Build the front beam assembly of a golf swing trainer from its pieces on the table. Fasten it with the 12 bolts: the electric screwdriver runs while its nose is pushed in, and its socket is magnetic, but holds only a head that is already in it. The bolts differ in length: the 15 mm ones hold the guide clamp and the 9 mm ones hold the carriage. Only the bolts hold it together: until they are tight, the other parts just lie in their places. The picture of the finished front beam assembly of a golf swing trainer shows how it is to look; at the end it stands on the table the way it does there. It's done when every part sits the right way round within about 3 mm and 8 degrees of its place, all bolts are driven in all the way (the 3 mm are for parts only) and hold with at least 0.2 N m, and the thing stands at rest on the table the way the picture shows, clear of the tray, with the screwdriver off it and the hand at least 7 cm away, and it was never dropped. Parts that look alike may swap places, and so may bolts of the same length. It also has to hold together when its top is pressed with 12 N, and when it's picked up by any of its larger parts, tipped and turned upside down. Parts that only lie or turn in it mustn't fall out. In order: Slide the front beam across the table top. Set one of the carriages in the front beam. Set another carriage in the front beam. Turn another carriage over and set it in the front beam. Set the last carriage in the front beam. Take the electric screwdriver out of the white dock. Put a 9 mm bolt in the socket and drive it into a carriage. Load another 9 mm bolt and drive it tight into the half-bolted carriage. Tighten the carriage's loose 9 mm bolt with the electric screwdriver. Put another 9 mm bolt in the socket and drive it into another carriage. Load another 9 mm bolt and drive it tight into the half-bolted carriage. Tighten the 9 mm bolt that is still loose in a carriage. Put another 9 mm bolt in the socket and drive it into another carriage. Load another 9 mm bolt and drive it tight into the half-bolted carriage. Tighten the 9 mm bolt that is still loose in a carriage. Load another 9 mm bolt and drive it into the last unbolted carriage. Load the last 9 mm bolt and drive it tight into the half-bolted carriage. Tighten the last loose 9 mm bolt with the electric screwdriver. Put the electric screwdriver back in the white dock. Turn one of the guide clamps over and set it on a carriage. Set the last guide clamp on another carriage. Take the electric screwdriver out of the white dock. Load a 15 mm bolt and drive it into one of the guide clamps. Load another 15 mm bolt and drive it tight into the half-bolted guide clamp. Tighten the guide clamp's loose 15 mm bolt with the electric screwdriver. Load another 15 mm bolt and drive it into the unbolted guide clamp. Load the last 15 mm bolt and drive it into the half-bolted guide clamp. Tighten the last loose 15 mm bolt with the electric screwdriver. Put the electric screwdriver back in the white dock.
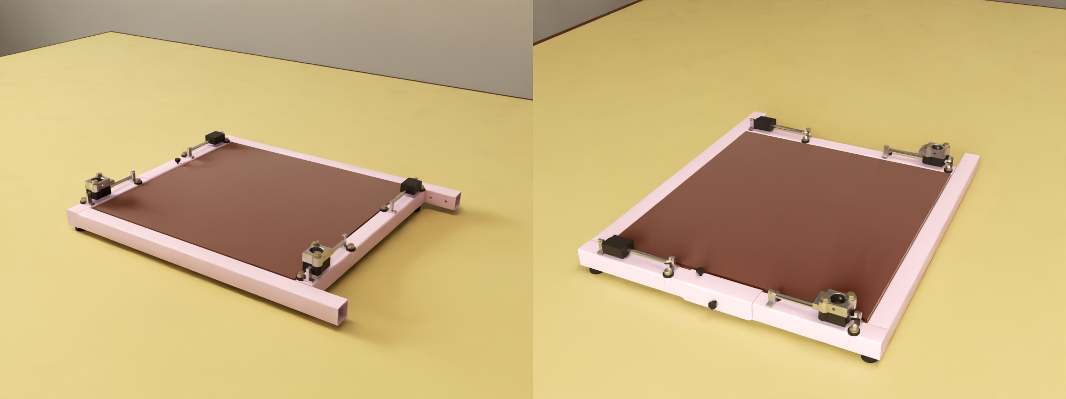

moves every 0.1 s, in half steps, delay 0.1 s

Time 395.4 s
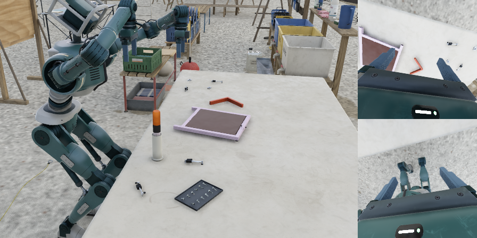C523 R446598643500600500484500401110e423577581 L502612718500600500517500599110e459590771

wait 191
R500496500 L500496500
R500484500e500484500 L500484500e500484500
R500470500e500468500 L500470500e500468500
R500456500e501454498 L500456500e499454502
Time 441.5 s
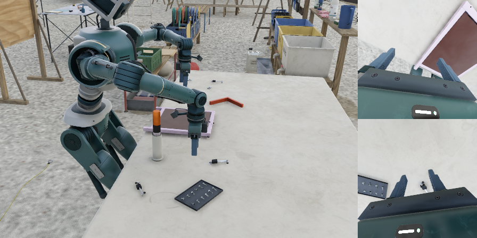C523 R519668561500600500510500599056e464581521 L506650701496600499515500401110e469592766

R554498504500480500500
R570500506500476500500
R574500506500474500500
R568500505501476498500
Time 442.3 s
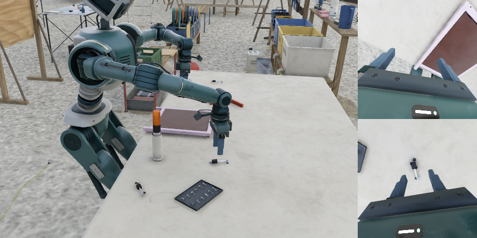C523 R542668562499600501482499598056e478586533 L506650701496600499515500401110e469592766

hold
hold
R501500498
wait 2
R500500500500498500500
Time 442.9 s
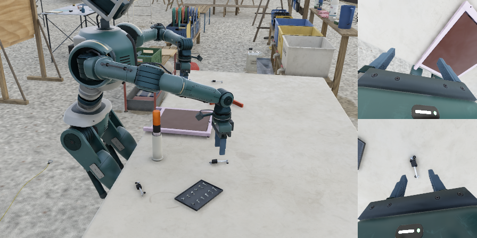C523 R542668562499600501482499598056e478586533 L506650701496600499515500401110e469592766

hold
hold
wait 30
R498506499
R495512497500502500500
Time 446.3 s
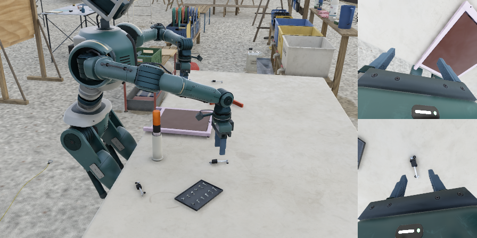C523 R542668562500600501481499598056e478586533 L506650701496600499515500401110e469592766

R492522493
R490530490500504500500
R489538492
R491538495500502500480
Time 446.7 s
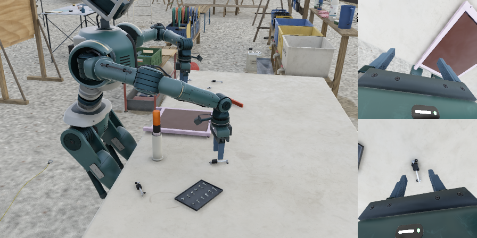C523 R540675560499600501484499599056e477589532 L506650701496600499515500401110e469592766

R496532498
R498524499
R500514500
R500506500
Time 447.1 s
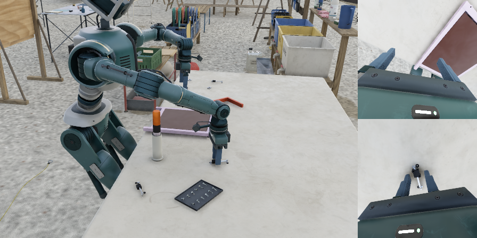C523 R539680560499600501484499599036e477592533 L506650701496600499515500401110e469592766

R500502500
R500500500500500500464
hold
R500500500
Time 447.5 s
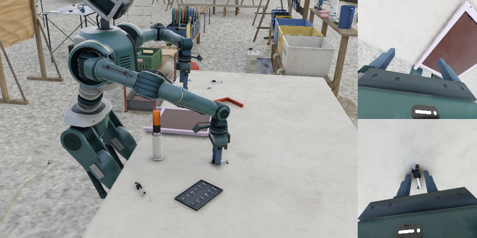C523 R539680560499600501484499599025e477592533 L506650701496600499515500401110e469592766

hold
hold
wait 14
R500498500
R500492500
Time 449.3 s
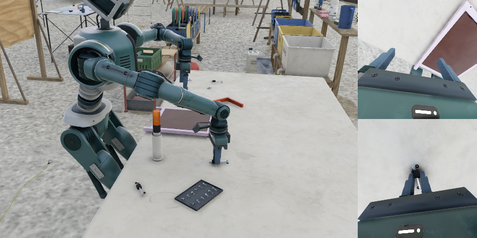C523 R539680560499600501484499599016e477592533 L506650701496600499515500401110e469592766

R500478500
R499462502
R499450502e493466492
R500442500 Le500498500
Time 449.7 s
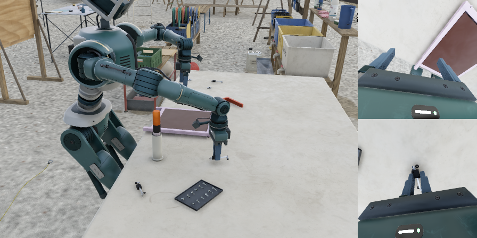C523 R539673560500600501484499599016e476587531 L506649701496600499515500401110e469591766

R500446500e492470493
R500462500
R503472499
R500490500500500500500
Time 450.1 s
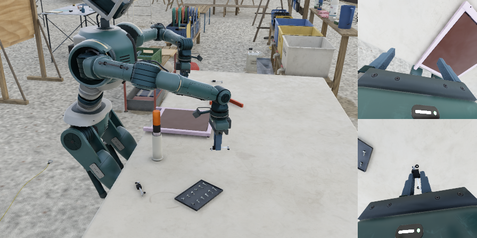C523 R539664560500600501484499599016e475583530 L506649701496600499515500401110e469592766

hold
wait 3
B500501500
B500505500
B500512500
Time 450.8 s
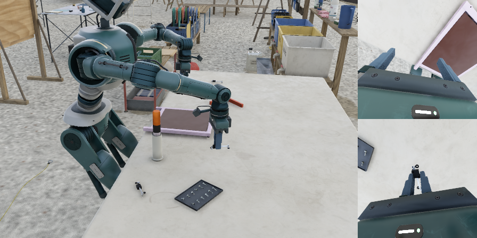C523 R539663561500600501484499599016e475583531 L506650701496600499515500401110e469592767

B500519500
B500525500
B500530500
B500533500
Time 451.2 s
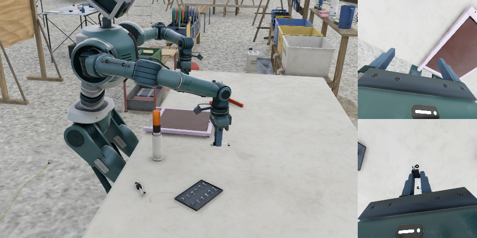C523 R541664569500600501484499599016e477583541 L507650710496600499515500401110e471592776

B500533500
B500532500
B500529500
B500524500
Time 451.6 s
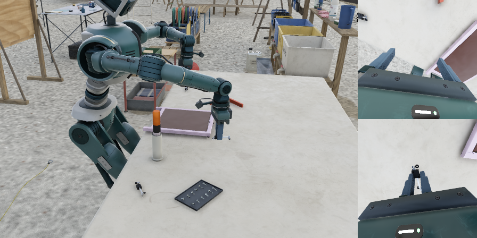C523 R543663583500600501484499599016e479583554 L509650724496600499515500401110e473592790

L500500500 B500518500
B500511500
hold
hold
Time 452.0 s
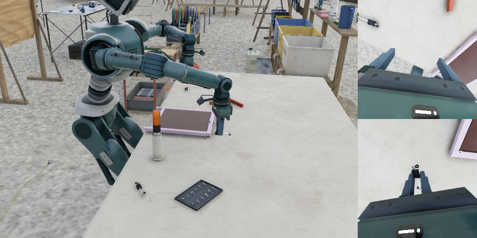C523 R544663590500600500484500599016e480583560 L510650731496600499515500401110e474592796

hold
hold
hold
hold
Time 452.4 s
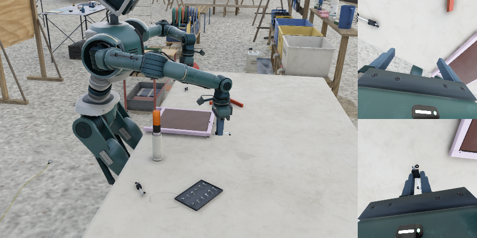C523 R544663590500600501484499599016e480583560 L510650731496600499515500401110e474592795

hold
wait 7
R501498503500502500500 L500502504500498500500
R501492512500508500500 L500504513500490500500
R502486526500518500500 L499508527500478500500
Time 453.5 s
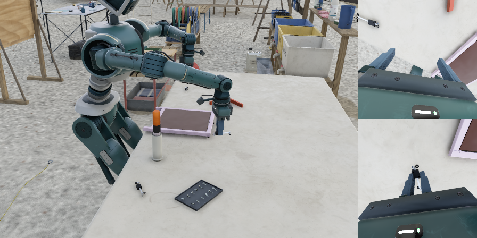C523 R544663590500600501485499599016e480582560 L510650731496600499516500401110e473592796

R503482545500532500500 L500514546503462499500
R502484564500546500500 L500520564503448499500
R498490588500554500500 L497524578503438499500
R496494600500560500500 L496526584503432499460
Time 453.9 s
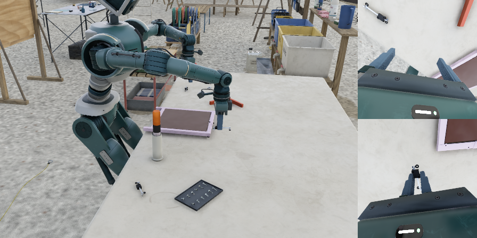C523 R545660601500600501512499599016e484580565 L510653742496600499545501411110e462590800

R496496605500564500500 L499530586504430497460
R497498603500564500500 L502530585504432497460
R497496603500564500500e535486566 L501526582501432498460
R498496604502566501500 L497528580501432498467
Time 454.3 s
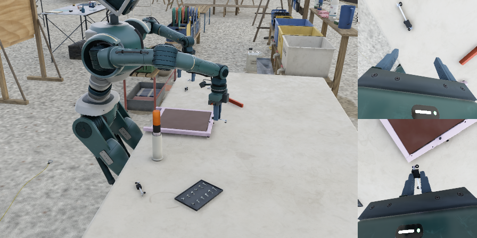C523 R544659623500600500555500584016e492578578 L510659760498600500583502445084e450587802

R501498603500566500500 L495536577502434496500e464496503
R503502599500564500500 L494540565503442499500
R504502602500564500500 L499532552501454498500
R505506600500564500500 L502522538501468498500
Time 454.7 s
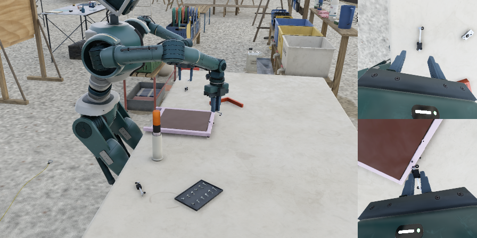C523 R544659645500600501588500548016e498578595 L509667776499600500599501488056e444586803

R503514595501564498500 L502512522501484498500
R501522587501560498500 L501506507500494500500
R499530577500554500500
R498530563500544500500 L500500500
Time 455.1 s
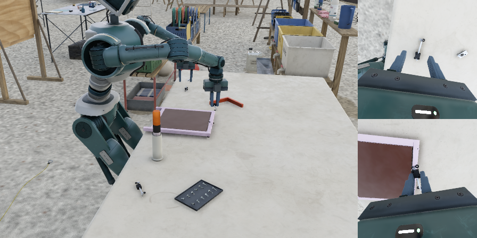C523 R544663665500600501600500505016e500582612 L510669780500600500600500500056e444586803

R499524540501530498500
R501516523501518498500
hold
R499502502500502500500
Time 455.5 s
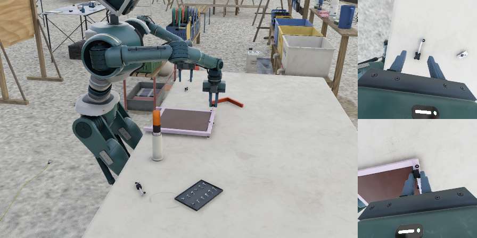C523 R544667673500600501599500484016e500585619 L509669780500600500600500500056e444586803

hold
hold
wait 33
R502502496
R501506494
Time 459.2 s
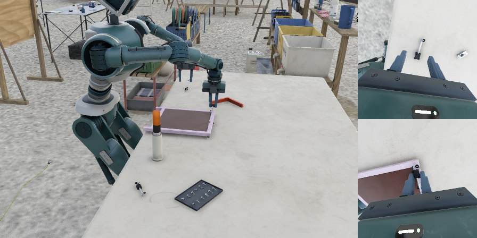C523 R544667673501600501599500484016e500585618 L510669780500600500600500500056e444586803

R499510488
R499514486500498500500
R501516485
R502518488
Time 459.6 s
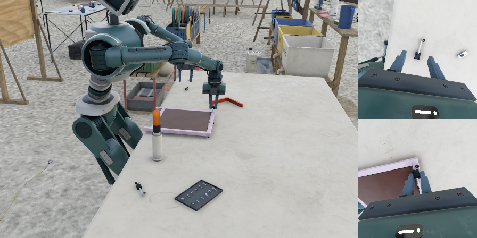C523 R544670670501600501599499485016e500586616 L509669780500600500600500500056e444586803

R501516494
R498514499
R499510502
hold
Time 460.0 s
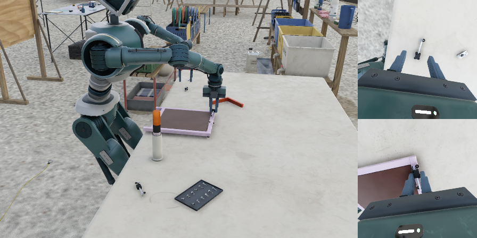C523 R544673669501600501599500485016e500588616 L510669780500600500600500500056e444586803

R499502502
hold
hold
hold
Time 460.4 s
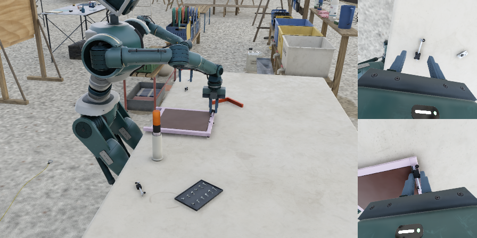C523 R544673669501600501599500485016e500588616 L510669780500600500600500500056e444586803

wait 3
R499502497
hold
hold
R500502500
hold
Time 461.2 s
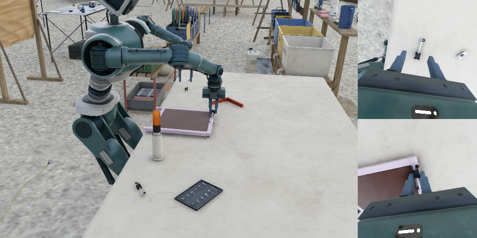C523 R544674669501600501599500485016e500588616 L510669780500600500600500500056e444586803

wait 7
R498502499
hold
R500502500
R500502500
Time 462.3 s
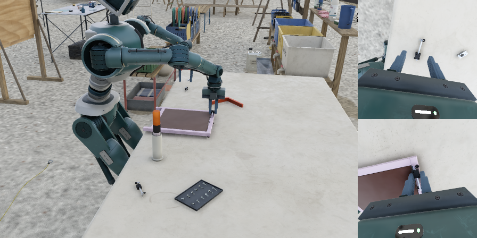C523 R544674669501600501599499485016e500589616 L510669780500600500600500500056e444586803

R500502500
hold
hold
R500502500
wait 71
R500502500500500500515
R500502500500500500510
hold
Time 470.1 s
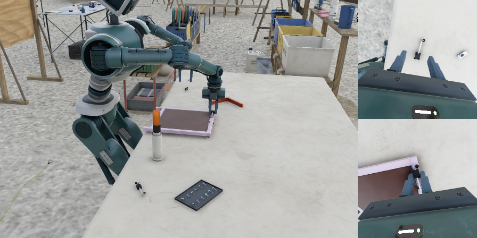C523 R544675669500600501599500485026e500589616 L510669780500600500600500500056e444586803

hold
R500498500
R500492500 L504506497500502500500
R500486500 L505512496
R500476500 L504522493500502500500
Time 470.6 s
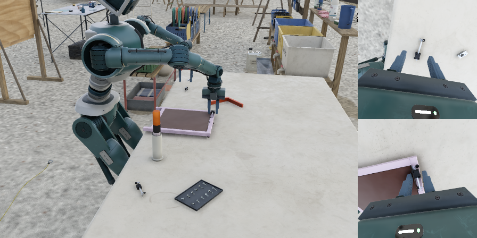C523 R544674669501600501599500485026e500588616 L510670779500600500600500499056e445587803

R500468500 L505528491500504500500
R500466500 L503532490
R498470499 L502532492502502501480
R499478497 L502528496
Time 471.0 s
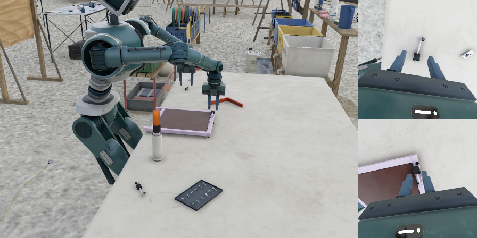C523 R544667669501600501599499485026e500583614 L511676777500600500600500497056e449588802

R501488498 L503520499
R500496500 L500512500
hold
L500502500
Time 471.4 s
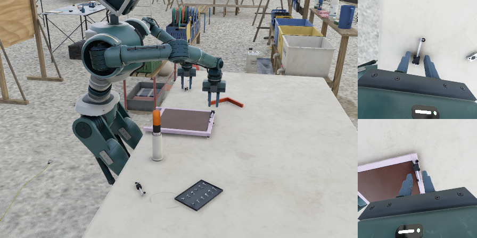C523 R544665669501600501599500485026e500582614 L511680777499600500600501497036e450589802

L500500500498500499464
hold
hold
hold
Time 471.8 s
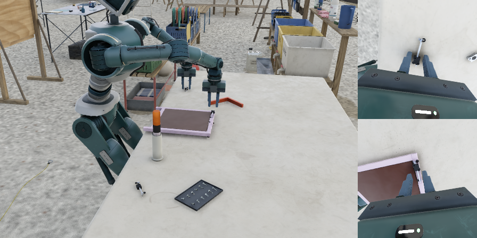C523 R544665669501600501599499485026e500582614 L511680777500600500600500497021e450588802

hold
hold
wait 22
L500494500
L500484500
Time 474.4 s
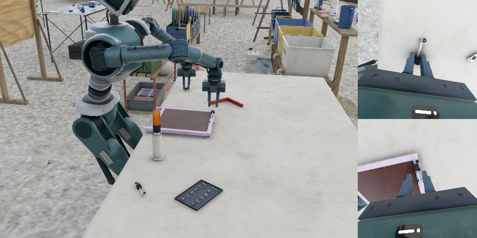C523 R544665669501600501599500485026e500582614 L511680777500600500600500497016e450588802

L500470500
L498458499
L498448499
L499444502
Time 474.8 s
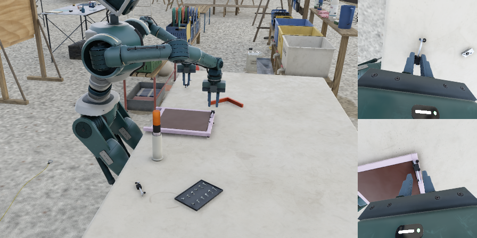C523 R544665669501600501599500485026e500583614 L511671777500600500600500497016e446587802

L499440502
L500440504
L500440500
L501442498e488504501
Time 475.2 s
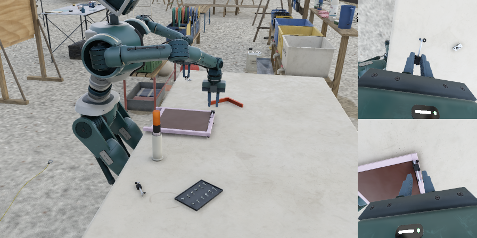C523 R544665669501600501599500485026e500583614 L511657777500600500600500497016e442585803

L499442497
L499444497
L499448497
L502456496
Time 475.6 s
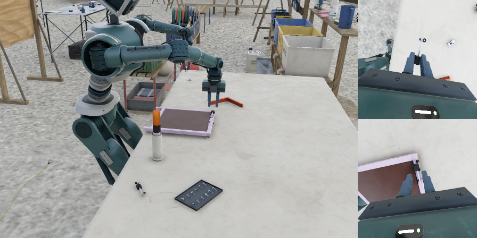C523 R544665669501600501599500485026e500583614 L510646777500600500600500497016e440586803

L503468499
L502482501
L501492503
hold
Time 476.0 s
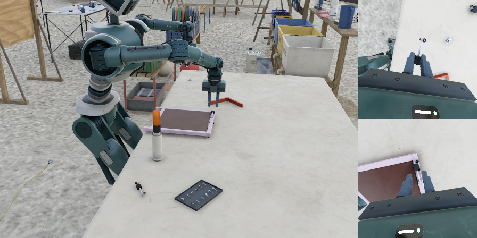C523 R544665669501600501599500485026e500583614 L511641777500600500600500497016e440586803

hold
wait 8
L502500496502504501500
L505500491502512501500
L507500483500524500500
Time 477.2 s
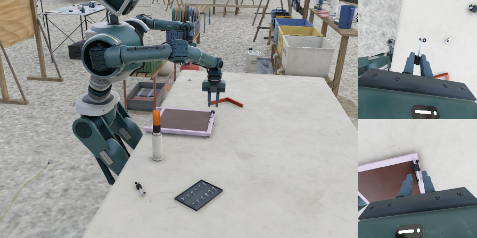C523 R544665669501600501599500485026e500583614 L511641776499600500600501493016e441586803

L511500476500536500500
L513500468500548500500
L515500460502560501500
L517502452502570501500
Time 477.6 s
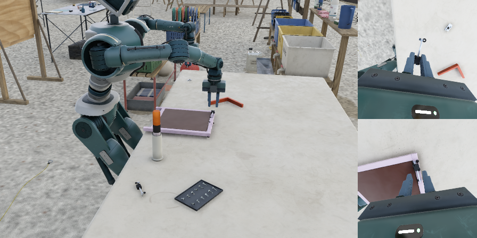C523 R544665669501600501599500485026e500583614 L514641770499600501591501459016e447587802

L516502445499580502500
L514502440499586502500
L514500437499590502500
L514500432499594502500
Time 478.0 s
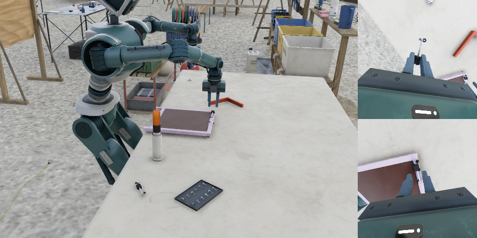C523 R544665669501600501599499485026e500583614 L517642757499600502550502413016e457589801

L509502432499596502500
L505502432499596502500
L502500433497592501500
L500500436497590501500
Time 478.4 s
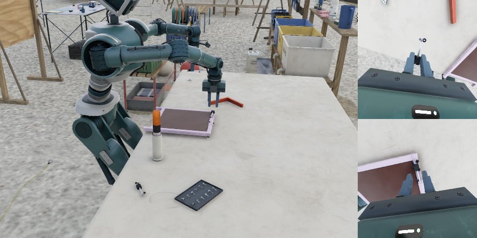C523 R544665669501600501599499485026e500583614 L519642743499600502481502402016e469592797

L497500442498584499500
L496500448498576499500
L496500452497568501500
L496500461497556501500
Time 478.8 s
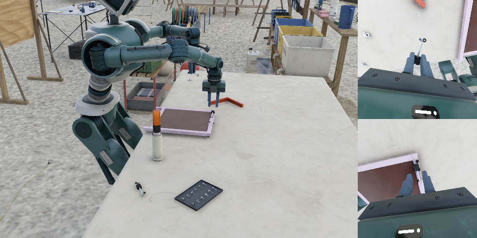C523 R544665669501600501599500485026e500583614 L518642730499600501427500432016e478594793

L497500469498546499500
L496500478498532499500
L498500487500520500500
L498500495
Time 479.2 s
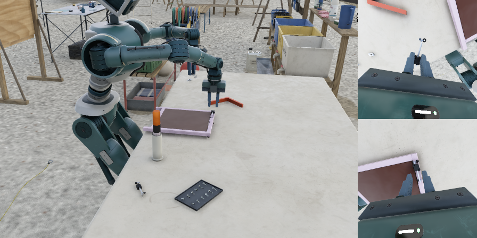C523 R544665669501600501599500485026e500583614 L517642726500600500414500448016e481595791

L499500497500502500500
hold
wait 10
R500498500
R500496500
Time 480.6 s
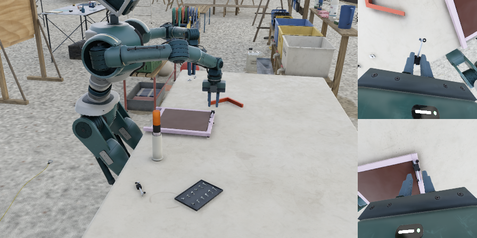C523 R544665669501600501599500485026e500583614 L517642726500600500414500449016e482595791

R500494500
R499494502
hold
hold
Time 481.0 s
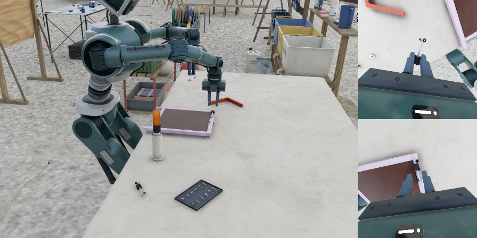C523 R544664669501600501599500485026e500582614 L517642726500600500414500449016e482595791

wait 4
B500504500
B500511500
R502500501 L501500503 B500520500
B500526500
